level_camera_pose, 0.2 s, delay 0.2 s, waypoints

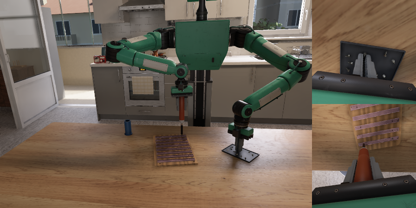R 123 426 1181, 0 100 2, -100 0 -4, 29. L 391 591 1015, -1 100 0, 63 1 -77, 6. Base. Camera 606, -1 32 95, 100 4 0
R531606545500600502400500496029 L598648504499600500563501423006 B500500500

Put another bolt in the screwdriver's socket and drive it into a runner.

R531607545500600502400500496000 L598648504499600500563501423008
